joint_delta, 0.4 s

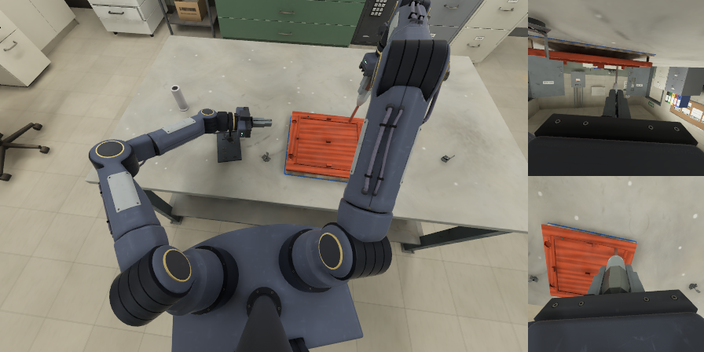R joints 2 45 -42 50 11 82 -32, 560 -460 202, 0 0 -100, -2 -100 0, 34. L joints 23 85 54 73 7 41 75, 560 -111 95, -2 -98 -18, 100 -2 0, 2. Torso joints 455. Base. Camera 36 -11 689, 45 -7 -89, -16 -99 0

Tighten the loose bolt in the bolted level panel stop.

R499499499497498506502467 L500500500501500499500498 B500500500
